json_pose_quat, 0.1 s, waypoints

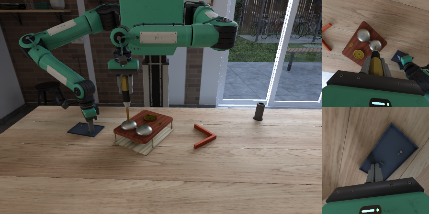R 452 -279 15, 0 0 -100, -85 -53 0, 2. L 511 -83 242, -1 0 -100, 3 -100 0, 28. Base. Camera 1284 92 537, -90 -4 -43, -4 100 -1
{"right": {"position": [0.452, -0.279, 0.015], "rotation": [0.001, -0.875, 0.483, -0.002], "gripper": 0.002}, "left": {"position": [0.511, -0.083, 0.242], "rotation": [0.000, -1.000, -0.014, 0.006], "gripper": 0.028}, "base": [0.000, 0.000, 0.000]}

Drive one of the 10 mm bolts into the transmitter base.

{"right": {"rotation": [0.003, -0.874, 0.486, 0.000], "gripper": 0.000}, "left": {"position": [0.511, -0.083, 0.240], "rotation": [0.001, -1.000, -0.014, 0.005], "gripper": 0.000}}
